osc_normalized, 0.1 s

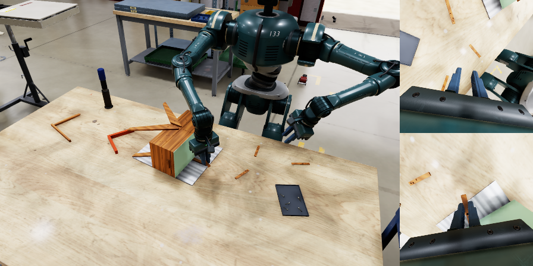R 555 -50 77, -6 7 -100, 82 -56 -9, 10. L 358 224 152, -13 -42 -90, -79 -51 35, 24. Base. Camera 1321 270 860, -72 -33 -61, -42 91 1

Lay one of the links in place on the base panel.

[-0.028, 0.011, 0.061, 0.064, 0.062, -0.061, 1.00, 0.015, -0.047, 0.056, -0.054, 0.074, 0.062, 0.56, 0.000, 0.000, 0.000]
